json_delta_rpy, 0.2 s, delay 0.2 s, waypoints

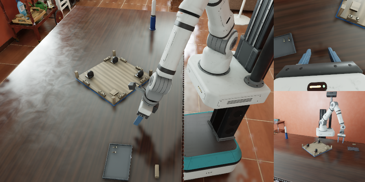R 501 235 61, 33 -14 -93, -41 -91 0, 60. Base. Camera 612 829 776, -13 -72 -68, -99 17 0

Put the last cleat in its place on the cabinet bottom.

{"arm": {"position": {"x": -18.0, "y": 97.7, "z": -1.9}, "rotation": {"roll": -4.2, "pitch": -9.2, "yaw": 5.3}}, "base": {"forward": 0.8, "left": 0.0, "turn_left": -0.1}}
